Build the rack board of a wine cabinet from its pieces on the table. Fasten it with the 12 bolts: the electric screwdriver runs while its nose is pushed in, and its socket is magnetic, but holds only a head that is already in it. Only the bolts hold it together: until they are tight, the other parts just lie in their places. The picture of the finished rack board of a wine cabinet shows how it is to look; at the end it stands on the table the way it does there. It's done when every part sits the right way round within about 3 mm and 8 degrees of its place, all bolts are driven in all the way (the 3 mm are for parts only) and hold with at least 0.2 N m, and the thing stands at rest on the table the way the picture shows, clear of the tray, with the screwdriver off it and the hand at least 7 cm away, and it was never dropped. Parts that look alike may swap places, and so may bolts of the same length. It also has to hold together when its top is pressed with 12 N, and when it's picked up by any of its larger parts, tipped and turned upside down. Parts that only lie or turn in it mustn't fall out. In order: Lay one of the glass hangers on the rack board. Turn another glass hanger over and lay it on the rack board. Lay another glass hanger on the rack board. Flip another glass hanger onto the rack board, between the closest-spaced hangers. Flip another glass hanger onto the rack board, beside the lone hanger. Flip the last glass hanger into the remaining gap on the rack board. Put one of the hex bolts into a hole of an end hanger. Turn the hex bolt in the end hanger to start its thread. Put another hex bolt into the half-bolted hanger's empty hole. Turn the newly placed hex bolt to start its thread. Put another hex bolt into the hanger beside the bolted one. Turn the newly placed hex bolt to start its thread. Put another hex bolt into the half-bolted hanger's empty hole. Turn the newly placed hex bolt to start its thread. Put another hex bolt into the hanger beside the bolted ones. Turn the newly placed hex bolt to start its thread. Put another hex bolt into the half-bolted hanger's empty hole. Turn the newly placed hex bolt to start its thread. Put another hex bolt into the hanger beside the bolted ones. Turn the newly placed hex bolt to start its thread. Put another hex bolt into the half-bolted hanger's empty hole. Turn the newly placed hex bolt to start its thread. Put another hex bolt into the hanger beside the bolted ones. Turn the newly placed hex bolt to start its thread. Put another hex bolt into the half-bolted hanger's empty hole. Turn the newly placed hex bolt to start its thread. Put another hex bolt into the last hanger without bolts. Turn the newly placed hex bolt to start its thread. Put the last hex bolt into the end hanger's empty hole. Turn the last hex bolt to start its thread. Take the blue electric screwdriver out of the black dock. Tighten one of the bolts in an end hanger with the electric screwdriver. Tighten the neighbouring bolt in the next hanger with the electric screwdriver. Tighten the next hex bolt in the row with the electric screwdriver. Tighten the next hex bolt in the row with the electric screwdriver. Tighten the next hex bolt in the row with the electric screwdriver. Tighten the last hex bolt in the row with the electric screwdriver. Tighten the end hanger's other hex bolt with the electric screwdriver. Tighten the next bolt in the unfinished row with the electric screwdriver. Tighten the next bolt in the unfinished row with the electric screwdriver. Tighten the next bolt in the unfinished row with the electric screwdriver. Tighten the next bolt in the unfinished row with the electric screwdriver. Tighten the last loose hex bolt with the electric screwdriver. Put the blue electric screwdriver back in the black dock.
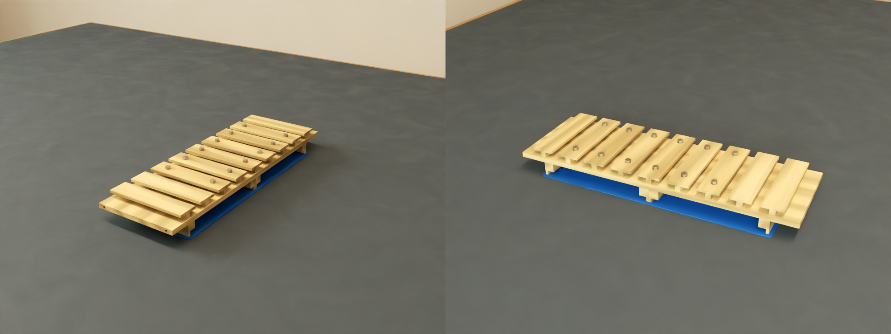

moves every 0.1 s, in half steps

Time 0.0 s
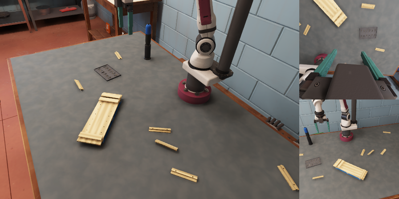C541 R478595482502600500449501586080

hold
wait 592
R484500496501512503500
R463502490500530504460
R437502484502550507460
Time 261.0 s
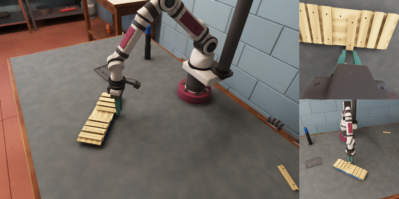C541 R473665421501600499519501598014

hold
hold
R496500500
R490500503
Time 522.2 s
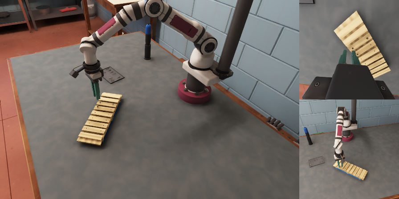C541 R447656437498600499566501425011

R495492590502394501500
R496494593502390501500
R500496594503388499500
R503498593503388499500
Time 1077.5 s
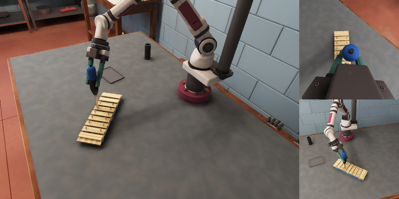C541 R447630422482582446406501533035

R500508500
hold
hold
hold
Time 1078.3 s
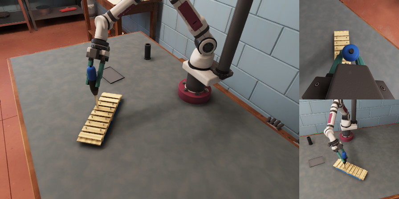C541 R447630422482582446406501533035

hold
R500508500
hold
hold
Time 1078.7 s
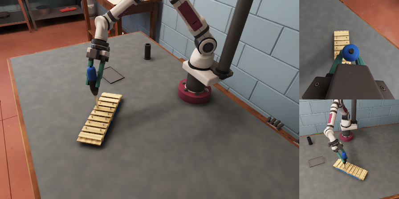C541 R447630422482582446406501533035

hold
hold
hold
hold
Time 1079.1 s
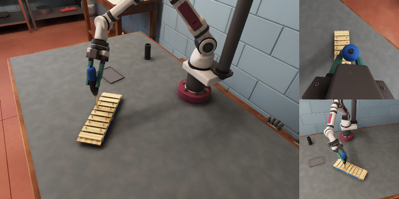C541 R447630422483582446405501532035

hold
hold
hold
hold
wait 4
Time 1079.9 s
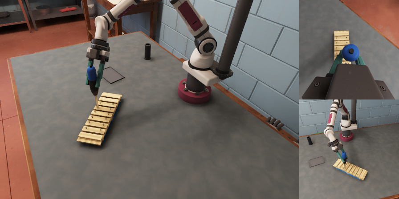C541 R447630422482582446405501533035

R501502498
R501498498
R503498499500494500500
R502500501500486500500
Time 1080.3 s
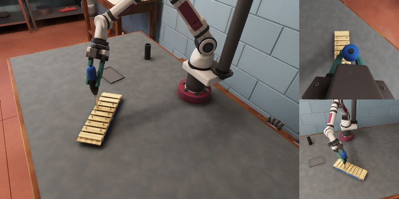C541 R447630422484582446405501530035

R502500501500488500500
R500498500
R500496500
R500492500
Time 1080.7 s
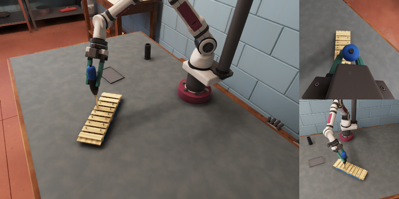C541 R447629422486582445404501526035

hold
hold
hold
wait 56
R500494500
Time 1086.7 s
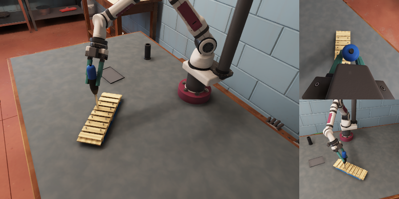C541 R447629422486582445404501526035

R499488497
R496480488500502500500
R494478476500504500500
R493484467500508500500
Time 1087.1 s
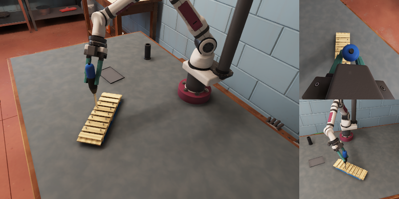C541 R446626420485583446404501528035

R491492467500508500500
R494498472500506500500
R495502481500504500500
R498500489
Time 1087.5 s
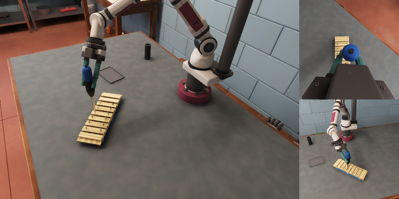C541 R445625414483583447405501532035

hold
hold
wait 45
R500500500
R501504503
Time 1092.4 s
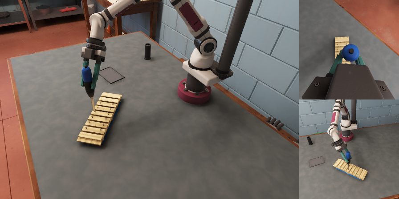C541 R445625413483583447405501532035

R502508505
R502508505
R501504503
R499502502
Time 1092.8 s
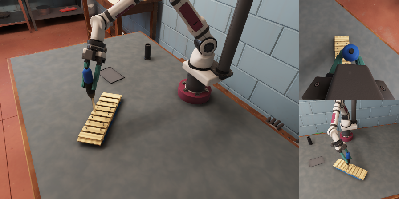C541 R445627414483583447405501532035

R500502500
R500502500
R502502501
R500504500
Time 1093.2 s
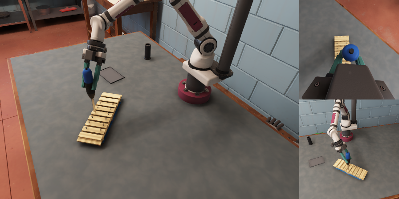C541 R445627414483583447405501532035

R500504500
R500506500
hold
R500506500
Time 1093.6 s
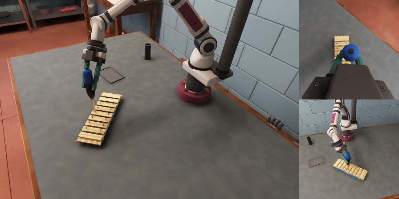C541 R445628414483583446405501532035

R500506500
hold
R502506501
R501508498
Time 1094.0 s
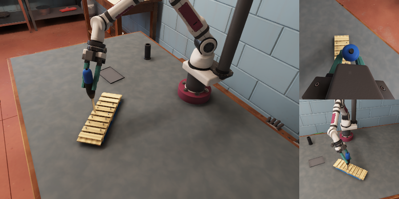C541 R445628415483583447405501533035

R501508498
hold
hold
R500508500
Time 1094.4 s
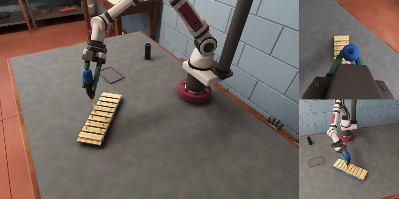C541 R445628415482583447405500533035

hold
hold
hold
R500508500
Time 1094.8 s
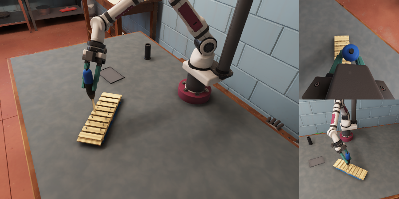C541 R445628414483583446405501532035

hold
hold
R500506500
R500508500
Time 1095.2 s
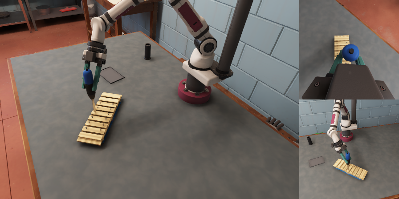C541 R445629414483583446405501532035

hold
hold
hold
hold
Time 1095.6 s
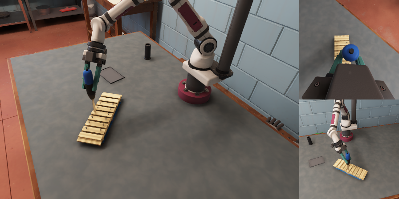C541 R445629414483583446405501532035

hold
hold
R500508500
hold
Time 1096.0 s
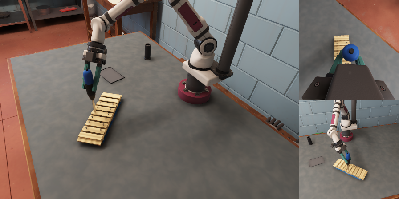C541 R445629414483583446405501532035

hold
hold
hold
R501508498
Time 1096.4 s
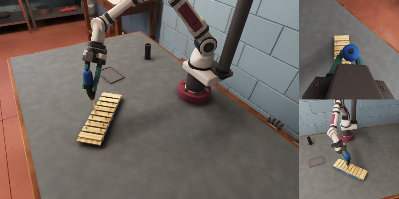C541 R445629414483583446405501532035

hold
hold
R500506500
hold
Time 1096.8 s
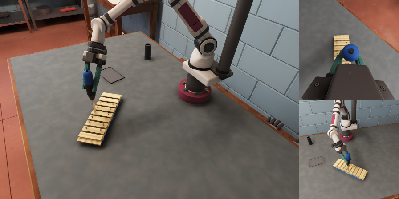C541 R445630414483583446405501532035

R500508500
hold
hold
hold
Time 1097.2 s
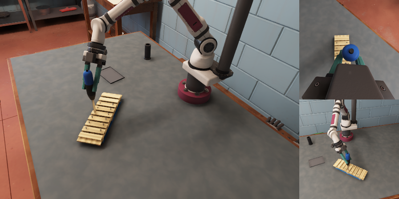C541 R445630414483583446405501532035

hold
R500508500
hold
hold
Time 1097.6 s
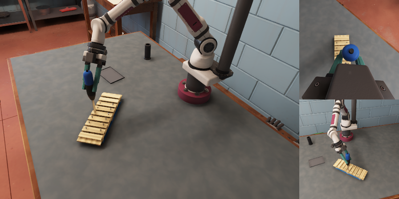C541 R445630414483583446405501532035

hold
hold
R501508498
hold
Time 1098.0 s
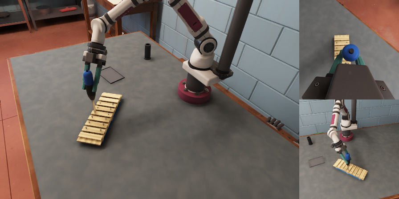C541 R445630414483583446405501533035

hold
hold
hold
hold
